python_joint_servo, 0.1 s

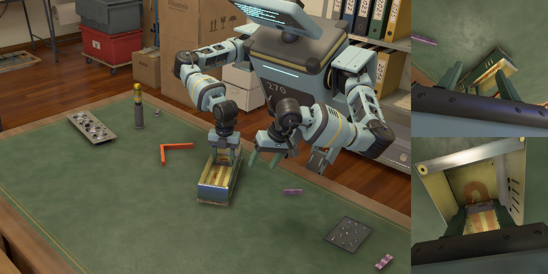R joints 120 11 -104 91 -91 76 -132, 486 1 31, 0 0 -100, -54 84 0, 52. L joints 101 45 -54 93 88 -96 -77, 567 241 164, 6 -32 -94, 86 -46 21, 66. Torso joints 352. Base. Camera 1554 954 918, -63 -61 -48, -71 71 2
right.servo_j([2.099, 0.197, -1.807, 1.595, -1.589, 1.331, -2.310])
right.gripper.move(0.052)
left.servo_j([1.763, 0.791, -0.941, 1.617, 1.536, -1.684, -1.340])
left.gripper.move(0.066)
torso.move(0.352)
base.move(0.000, 0.000, 0.000)

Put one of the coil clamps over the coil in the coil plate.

right.servo_j([2.098, 0.196, -1.808, 1.594, -1.590, 1.330, -2.310])
right.gripper.move(0.057)
left.servo_j([1.763, 0.790, -0.941, 1.615, 1.537, -1.685, -1.340])
